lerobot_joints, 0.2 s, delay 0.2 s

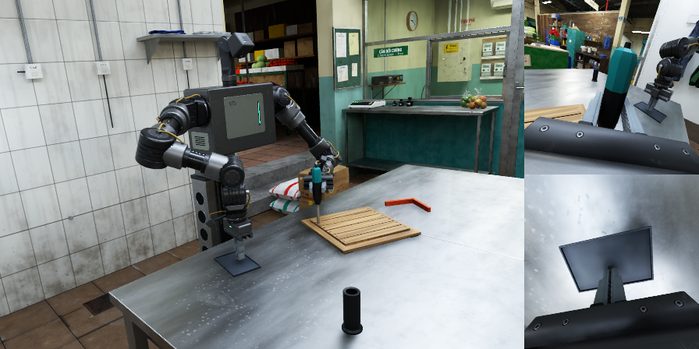R joints 79 50 -104 103 -69 -12 64, 461 -359 25, 1 0 -100, -98 22 -1, 2. L joints 26 31 -63 111 5 -9 -144, 505 -11 163, 57 -82 1, -82 -57 0, 32. Torso joints 731. Base. Camera 1369 -1083 588, -71 66 -25, 69 72 -7
{"right_j1.pos": 78.6, "right_j2.pos": 50.4, "right_j3.pos": -104.2, "right_j4.pos": 103.3, "right_j5.pos": -68.9, "right_j6.pos": -12.4, "right_j7.pos": 64.0, "right_grip.pos": 2, "left_j1.pos": 26.1, "left_j2.pos": 30.6, "left_j3.pos": -63.4, "left_j4.pos": 111.2, "left_j5.pos": 5.5, "left_j6.pos": -9.2, "left_j7.pos": -144.0, "left_grip.pos": 29, "t1.pos": 730.6, "forward.pos": 0.0, "left.pos": 0.0, "turn_left.pos": 0.0}

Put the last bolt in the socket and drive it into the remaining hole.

{"right_j1.pos": 83.3, "right_j2.pos": 48.8, "right_j3.pos": -105.0, "right_j4.pos": 108.5, "right_j5.pos": -70.8, "right_j6.pos": -14.7, "right_j7.pos": 61.2, "right_grip.pos": 3, "left_j1.pos": 26.2, "left_j2.pos": 30.6, "left_j3.pos": -63.5, "left_j4.pos": 110.9, "left_j5.pos": 5.2, "left_j6.pos": -9.3, "left_j7.pos": -143.8, "left_grip.pos": 0, "t1.pos": 728.8, "forward.pos": 0.0, "left.pos": 0.0, "turn_left.pos": 0.0}
